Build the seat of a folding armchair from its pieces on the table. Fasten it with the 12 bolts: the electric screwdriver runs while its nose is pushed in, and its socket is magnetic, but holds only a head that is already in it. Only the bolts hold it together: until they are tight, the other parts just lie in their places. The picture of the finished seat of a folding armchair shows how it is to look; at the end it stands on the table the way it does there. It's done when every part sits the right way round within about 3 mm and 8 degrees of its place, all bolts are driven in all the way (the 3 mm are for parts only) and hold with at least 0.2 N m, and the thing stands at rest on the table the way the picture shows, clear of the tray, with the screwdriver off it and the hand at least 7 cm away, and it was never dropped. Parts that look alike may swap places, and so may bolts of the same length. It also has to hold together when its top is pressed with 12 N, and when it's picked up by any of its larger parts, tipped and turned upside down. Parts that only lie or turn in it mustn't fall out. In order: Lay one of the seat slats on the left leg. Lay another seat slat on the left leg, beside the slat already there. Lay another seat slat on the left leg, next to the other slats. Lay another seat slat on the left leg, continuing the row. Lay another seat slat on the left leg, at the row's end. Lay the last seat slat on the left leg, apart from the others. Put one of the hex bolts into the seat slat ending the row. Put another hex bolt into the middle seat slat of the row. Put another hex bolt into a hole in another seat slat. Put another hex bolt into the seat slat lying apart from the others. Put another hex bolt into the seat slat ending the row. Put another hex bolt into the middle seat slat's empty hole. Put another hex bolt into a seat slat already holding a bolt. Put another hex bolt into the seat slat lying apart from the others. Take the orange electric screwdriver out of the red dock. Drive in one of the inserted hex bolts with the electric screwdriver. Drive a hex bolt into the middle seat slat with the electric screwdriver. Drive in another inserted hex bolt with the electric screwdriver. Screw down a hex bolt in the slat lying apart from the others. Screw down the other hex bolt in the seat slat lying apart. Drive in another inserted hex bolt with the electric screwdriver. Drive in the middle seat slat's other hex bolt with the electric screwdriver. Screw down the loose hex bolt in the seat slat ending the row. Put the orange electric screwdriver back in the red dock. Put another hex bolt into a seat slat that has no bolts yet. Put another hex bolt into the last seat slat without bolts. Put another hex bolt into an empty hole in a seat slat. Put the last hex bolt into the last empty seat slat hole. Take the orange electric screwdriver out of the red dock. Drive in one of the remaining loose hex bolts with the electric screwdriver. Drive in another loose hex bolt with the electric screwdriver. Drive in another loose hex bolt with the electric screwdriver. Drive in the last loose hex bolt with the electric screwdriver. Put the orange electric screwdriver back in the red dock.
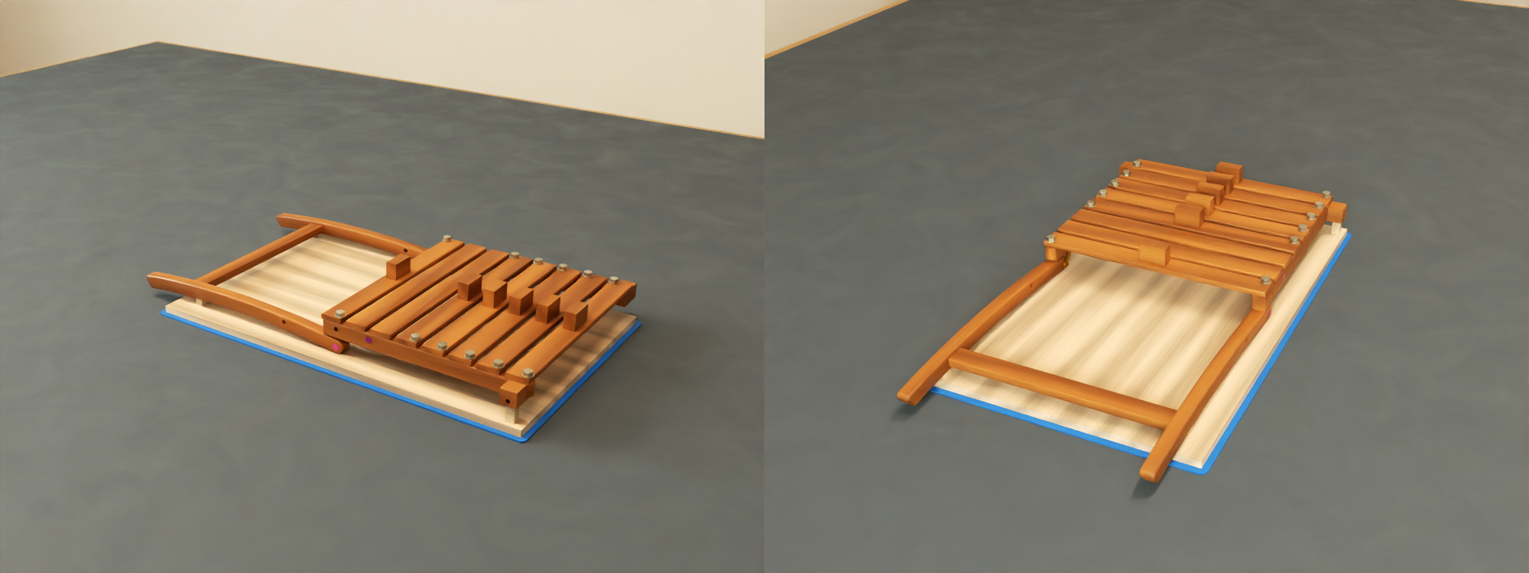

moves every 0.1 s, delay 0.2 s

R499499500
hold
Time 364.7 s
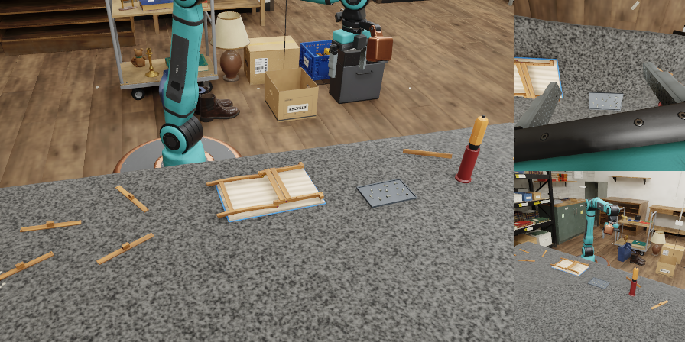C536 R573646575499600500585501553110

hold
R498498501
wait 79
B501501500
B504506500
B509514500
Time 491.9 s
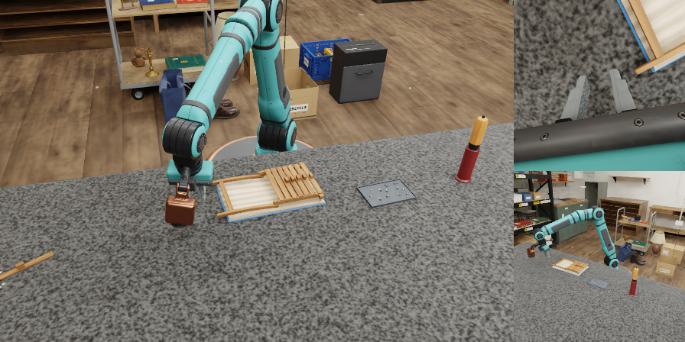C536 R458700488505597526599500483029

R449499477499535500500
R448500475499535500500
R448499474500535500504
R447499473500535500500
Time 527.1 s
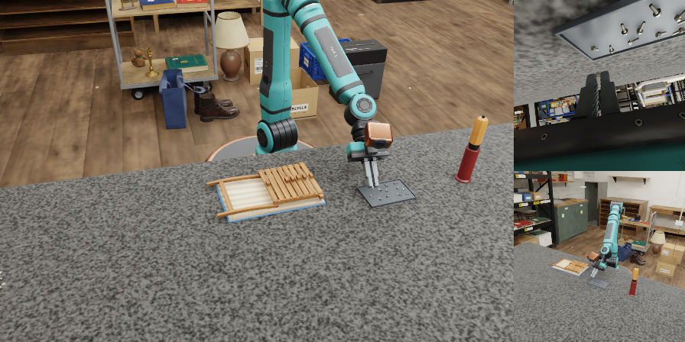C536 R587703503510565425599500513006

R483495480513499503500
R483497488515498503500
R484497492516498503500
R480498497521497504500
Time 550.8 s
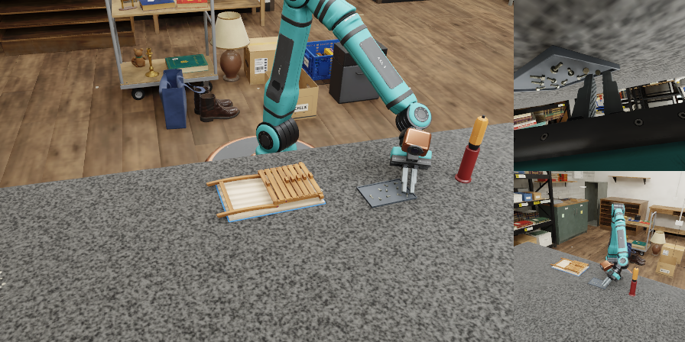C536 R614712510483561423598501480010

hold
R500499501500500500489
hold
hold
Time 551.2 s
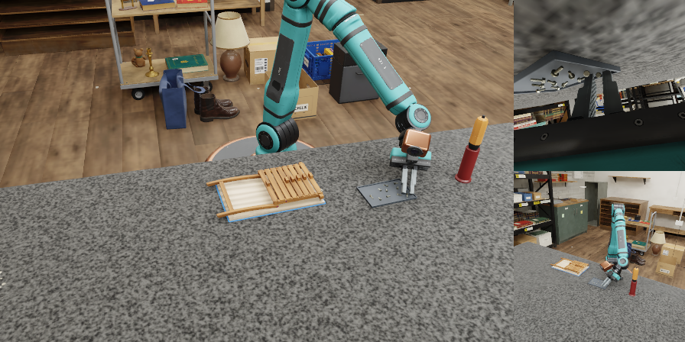C536 R614712510484561423598500480010

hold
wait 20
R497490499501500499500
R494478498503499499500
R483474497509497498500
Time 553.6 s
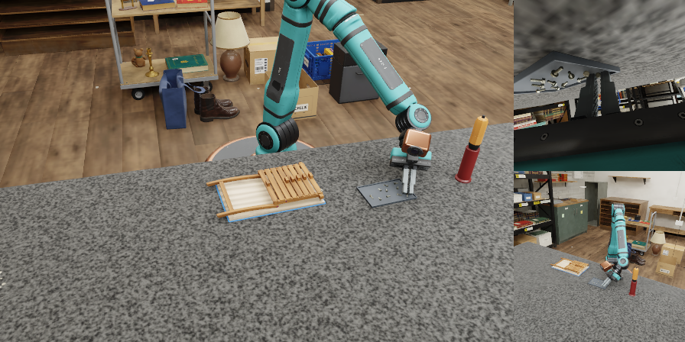C536 R615712510484562423598501480006

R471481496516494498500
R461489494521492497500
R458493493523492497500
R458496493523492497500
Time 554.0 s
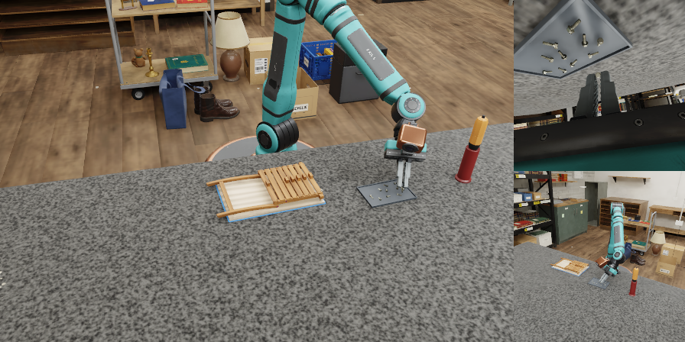C536 R605705508490575435599501486006

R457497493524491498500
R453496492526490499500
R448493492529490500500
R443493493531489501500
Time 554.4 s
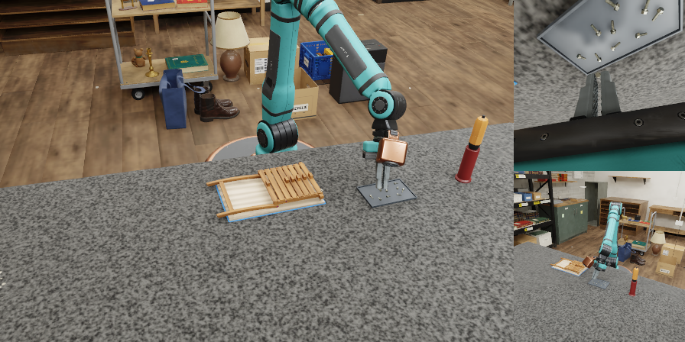C536 R591704506498590457600501496006

R440492494533488502500
R439491494533488504500
R438491494533488505500
R437493494533488507500
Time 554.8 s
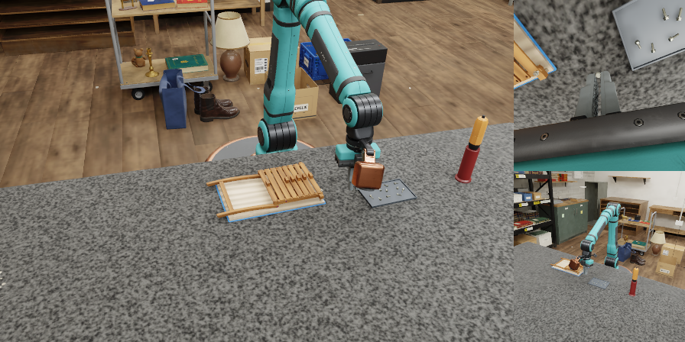C536 R567701503500600501599499512006

R441496495531489508500
R455506496524492507500
R472514498515495505500
R487513500507497504500
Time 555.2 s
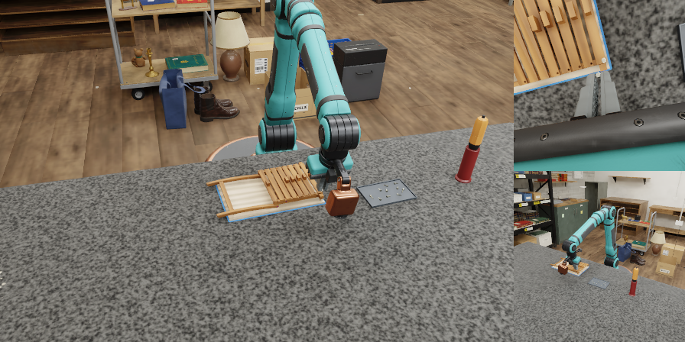C536 R545700500492592538597499525006

hold
R500500502
hold
hold
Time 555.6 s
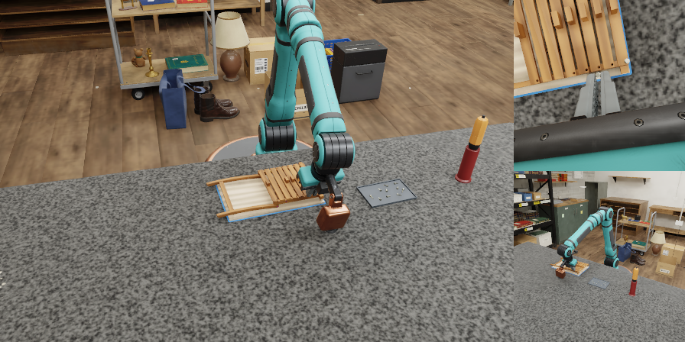C536 R542704500488589543596500527006

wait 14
R500499502
R499502506
R498503509
R498501509
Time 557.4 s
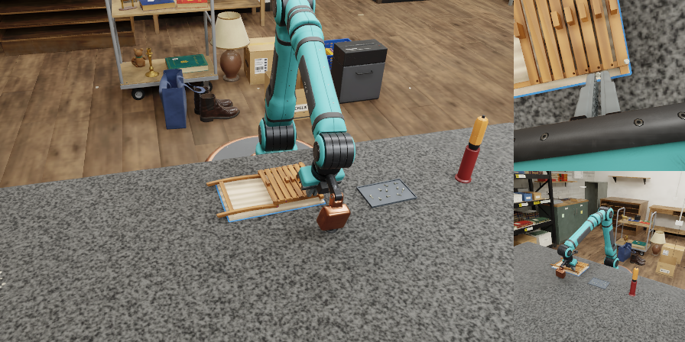C536 R542704500487589543596500527006

hold
R500498504
hold
R500499501
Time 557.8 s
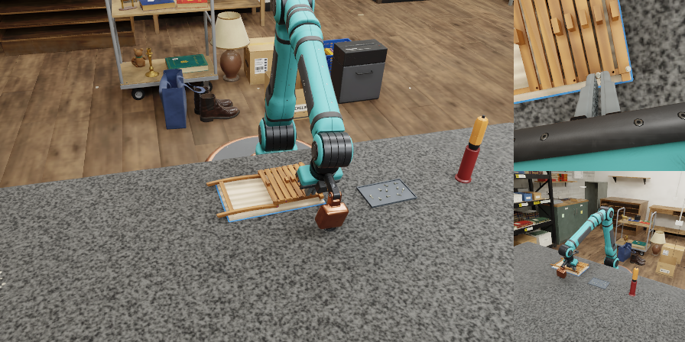C536 R542705503487589543596500527006

R500500500
R501500500
hold
R501499502
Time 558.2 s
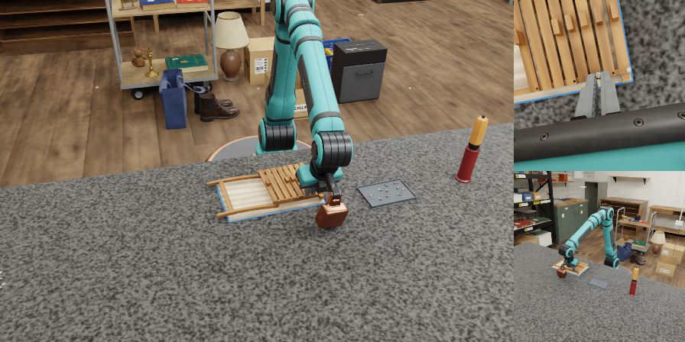C536 R541705503487589543596500527006

hold
R499499502
R499499501
hold
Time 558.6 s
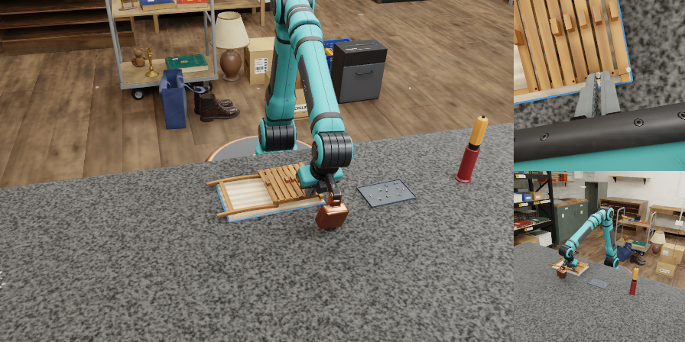C536 R542705503487589543596500527006

R501499501
R501499501
hold
hold
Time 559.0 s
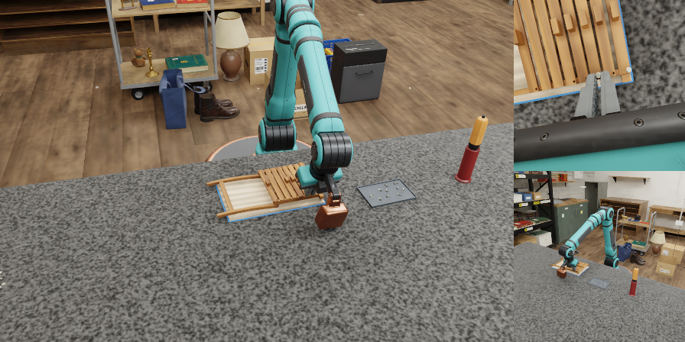C536 R542705503487589543596500527006

hold
R500499501
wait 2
R501499501
R502499501
R501499502
R499500503
R498500502
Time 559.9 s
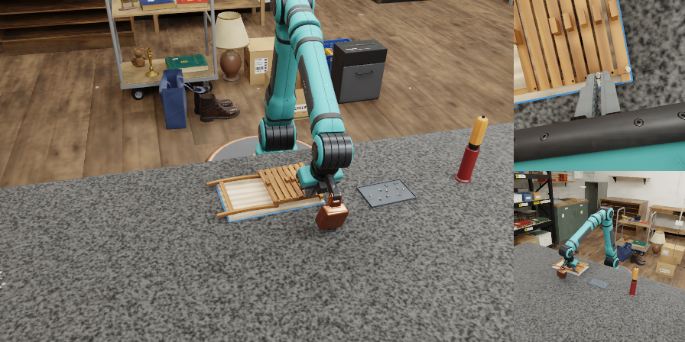C536 R542706503487589543596500527006

R498500500
R500499499
R502500499
R503500501
